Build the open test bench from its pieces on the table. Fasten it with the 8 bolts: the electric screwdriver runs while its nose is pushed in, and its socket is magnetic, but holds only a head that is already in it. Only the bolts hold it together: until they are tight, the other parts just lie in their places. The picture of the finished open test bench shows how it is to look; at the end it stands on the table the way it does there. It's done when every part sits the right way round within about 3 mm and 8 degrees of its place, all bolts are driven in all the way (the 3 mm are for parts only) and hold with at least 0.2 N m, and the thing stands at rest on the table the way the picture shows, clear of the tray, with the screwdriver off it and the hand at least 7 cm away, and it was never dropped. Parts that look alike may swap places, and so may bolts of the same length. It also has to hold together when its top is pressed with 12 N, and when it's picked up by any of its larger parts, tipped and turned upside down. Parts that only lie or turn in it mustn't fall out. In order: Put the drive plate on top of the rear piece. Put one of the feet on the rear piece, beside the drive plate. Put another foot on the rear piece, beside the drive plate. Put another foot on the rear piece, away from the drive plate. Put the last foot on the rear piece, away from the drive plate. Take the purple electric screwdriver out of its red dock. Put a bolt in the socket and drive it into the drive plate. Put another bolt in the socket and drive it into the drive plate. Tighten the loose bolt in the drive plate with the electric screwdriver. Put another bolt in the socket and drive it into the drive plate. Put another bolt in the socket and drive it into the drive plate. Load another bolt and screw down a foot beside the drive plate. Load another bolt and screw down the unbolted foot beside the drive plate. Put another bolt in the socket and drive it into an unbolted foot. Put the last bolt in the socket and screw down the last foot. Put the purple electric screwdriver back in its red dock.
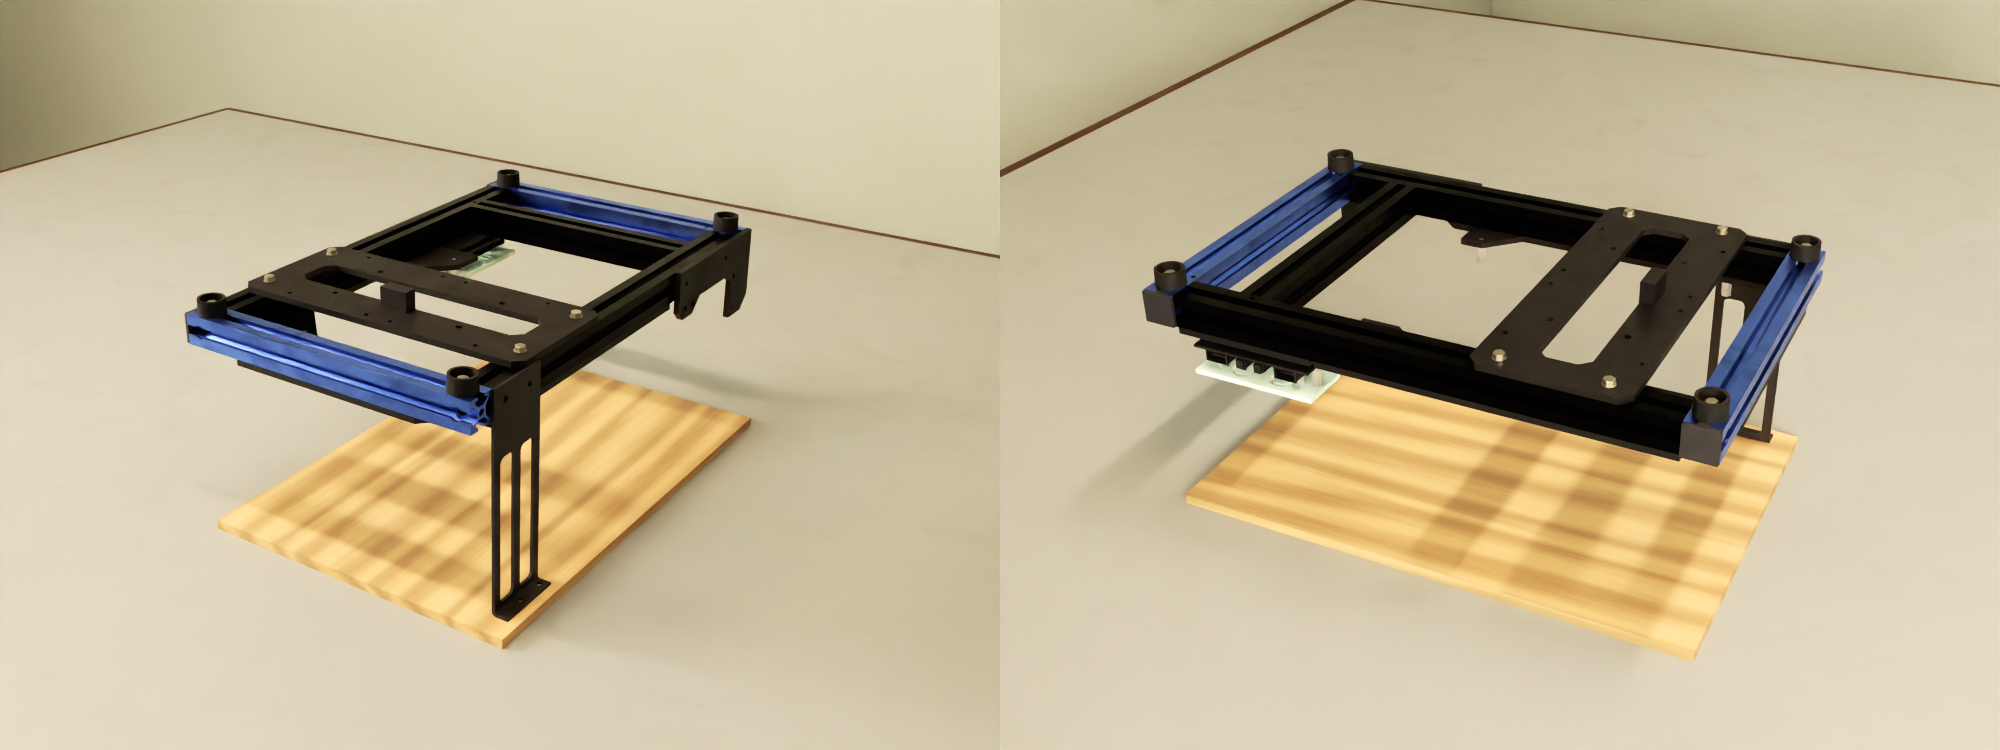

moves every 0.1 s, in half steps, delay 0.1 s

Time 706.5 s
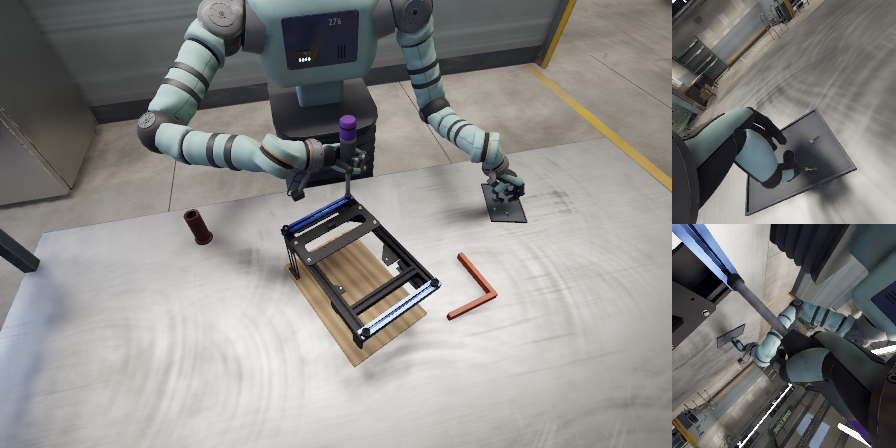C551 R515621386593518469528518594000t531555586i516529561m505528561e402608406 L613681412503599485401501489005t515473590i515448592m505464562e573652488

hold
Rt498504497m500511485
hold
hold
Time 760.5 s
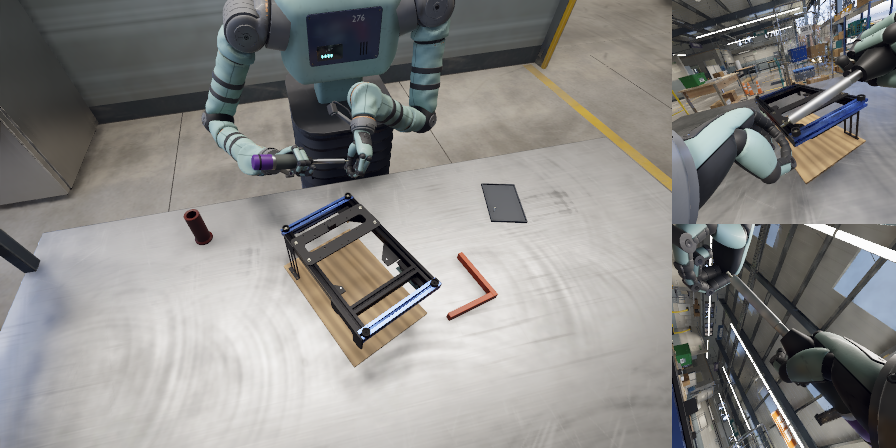C551 R479628385549513414546412513000t531555585i516529561m505527561e406648478 L504647407456581460456519588000t515465590i516457591m506463556e563656482

hold
hold
hold
hold
Rt497502499
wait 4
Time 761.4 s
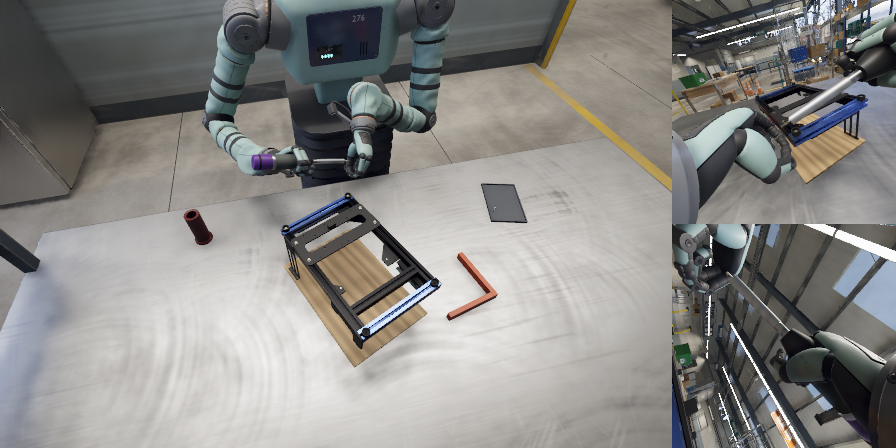C551 R479628385549513414546412513000t530555585i516529561m505527561e406648478 L504647407456581460456519588000t515465590i516457591m506463556e563656482

Rt498503499
hold
hold
Rm500512486
hold
hold
hold
Ri501509484
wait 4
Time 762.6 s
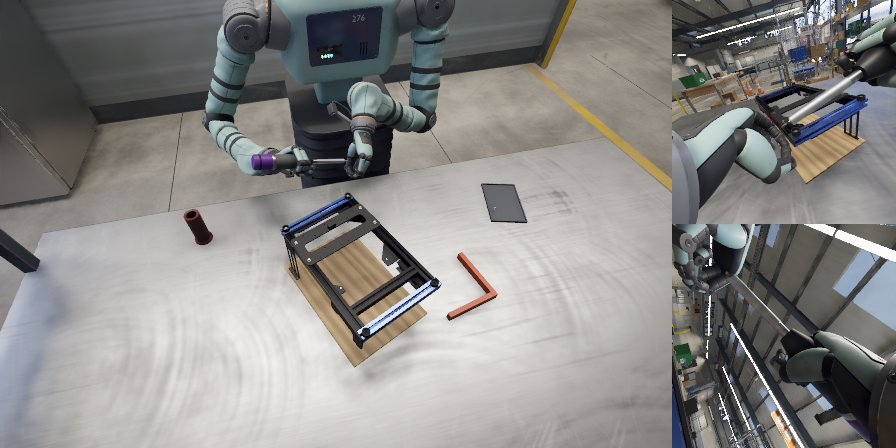C551 R479628385549513414546412513000t530555586i516529561m505527561e406648478 L504647407456581460456519588000t515465590i516457591m506463556e563656482

hold
Ri502509485
hold
hold
hold
Rt498504498
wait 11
Ri503509485
hold
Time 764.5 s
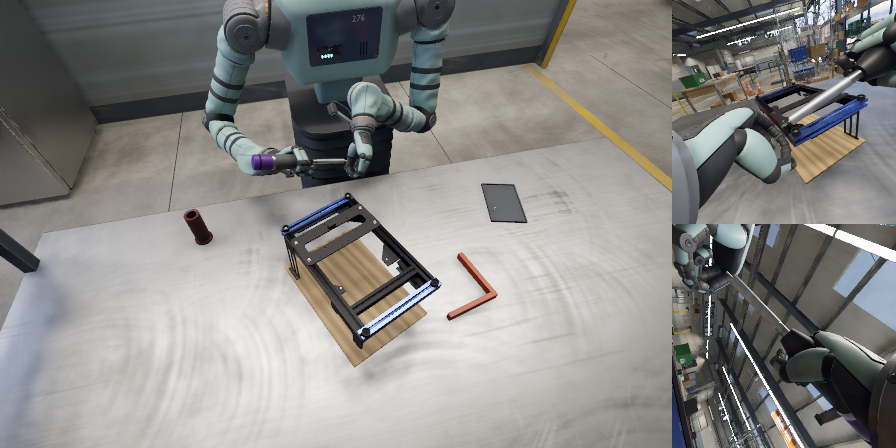C551 R479628385549513414546412513000t531555586i516529561m505527561e406648478 L504647407456581460456519588000t515465590i516457591m506463556e563656482

hold
Rt498504498i502509485
hold
hold
hold
Rm500512485
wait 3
